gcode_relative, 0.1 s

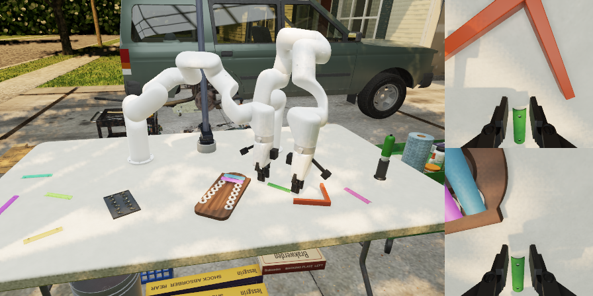R 366 192 800, 4 3 -100, -70 71 0, 30. L 471 294 800, -4 -3 -100, 70 -71 0, 30. Camera 1308 -144 1360, -90 16 -41, 17 99 0

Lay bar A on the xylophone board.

T1 G91 G1 X0.0 Y0.5 Z-0.5
T2 G91 G1 X-0.2 Y0.0 Z-1.0
